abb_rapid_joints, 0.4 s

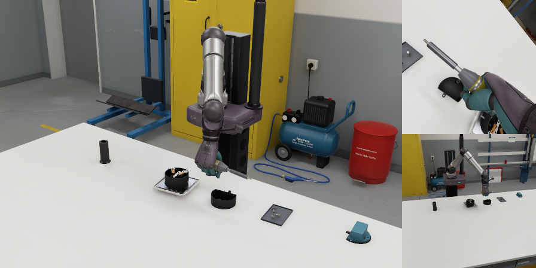R joints -34 43 2 80 -7 45 29, 509 331 112, -41 -5 -91, 89 18 -42, 0, tips 35 62 104, 20 35 74, 5 35 74, -8 28 70, -20 28 70. Torso joints 630. Base. Camera 1723 1160 880, -74 -55 -38, -60 80 1
MoveAbsJ [-34.1,43.1,1.5,80.3,-7.1,44.7,29.2], vmax, fine, tool0;
g_MoveTo 0.0;
Set_thumb [35.4,61.9,103.9];
Set_index [19.8,35.3,74.4];
Set_middle [5.3,34.7,74.3];
Set_ring [-8.4,28.1,69.9];
Set_little [-20.1,27.6,69.6];
Set_torso [629.9];
Set_base [0.0,0.0,0.0];

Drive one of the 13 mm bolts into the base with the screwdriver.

MoveAbsJ [-28.2,38.6,2.3,86.1,-13.9,30.5,13.9], vmax, fine, tool0;
Set_thumb [33.9,73.0,96.9];
Set_index [21.0,41.9,51.5];
Set_middle [5.1,42.8,50.4];
Set_ring [-10.3,41.7,48.1];
Set_little [-22.3,39.9,43.9];
